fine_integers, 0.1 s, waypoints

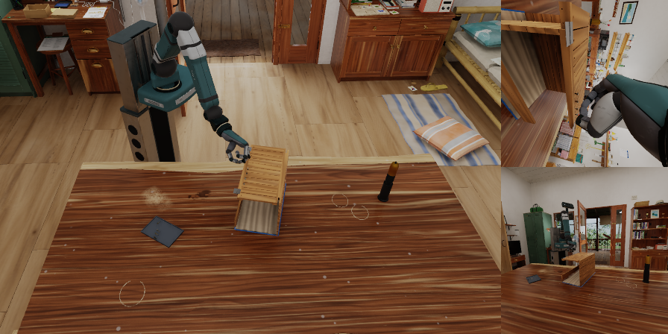R 606 -271 230, 34 -72 -60, 93 33 13, 0, tips 18 40 106, 19 52 108, 6 43 72. Base. Camera 1177 -1239 1282, -34 64 -69, 88 48 1
60643,-27085,23040,13659,18094,-5276,0,1763,3962,10639,1899,5247,10797,598,4323,7178,0,0,0

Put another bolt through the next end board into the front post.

61408,-23964,23033,12996,18183,-5367,0,1763,4029,10610,1898,5147,10801,580,4337,7206,-3,0,-3
